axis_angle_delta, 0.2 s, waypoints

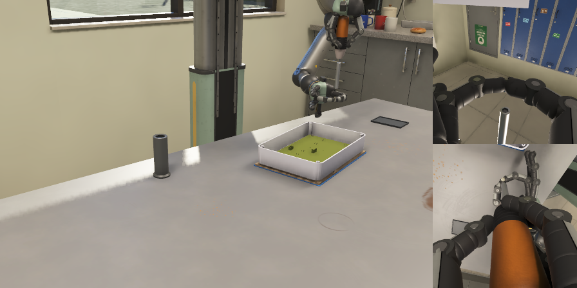R 406 96 318, -5 -2 -100, -86 -50 5, 29, tips 0 -19 144, 23 6 146, 0 28 145, -23 6 146. L 404 88 128, 87 -50 0, 50 87 0, 0, tips 0 9 129, 23 -78 145, 0 -6 131, -23 -77 145. Base. Camera 1288 -1117 514, -73 58 -35, 62 78 1

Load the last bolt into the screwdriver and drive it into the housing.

right position: 0.2 -0.3 -1.4; gripper: 1.5; thumb: 0.0 2.4 -1.1; index: 0.0 -1.0 -0.5; middle: 0.0 -2.1 -0.8; ring: 0.0 -0.8 -0.4
left position: 0.0 0.0 0.0; gripper: 0.0; thumb: 0.0 -1.1 -0.8; index: 0.0 0.0 0.0; middle: 0.0 1.7 -1.2; ring: 0.0 0.0 0.0
base: 0.0 0.0 0.0
